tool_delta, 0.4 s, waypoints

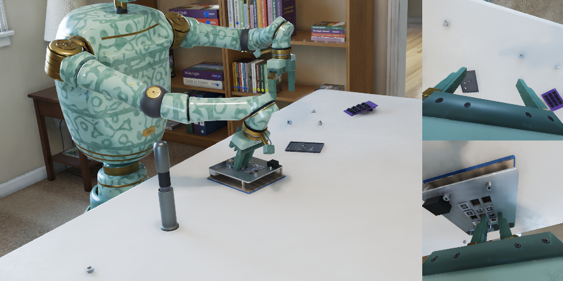R 35 665 1629, -30 89 33, -74 0 -67, 22. L 200 561 1996, 0 100 0, 61 0 79, 110. Base. Camera 1476, -3 34 94, 100 8 0

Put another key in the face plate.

R483528464501500500504 L501500499500500501500 B500499501
